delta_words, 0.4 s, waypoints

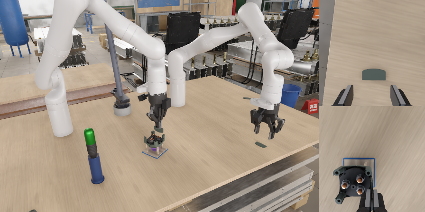R -20 484 856, 0 100 0, 58 0 81, 2. L 423 537 846, 0 100 0, -62 0 78, 54. Camera 605, -1 43 90, 100 3 0

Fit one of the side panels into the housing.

R left 1 down 3 near 1 tipaway 1 cw 1 tipright 1 close 1 L right 0
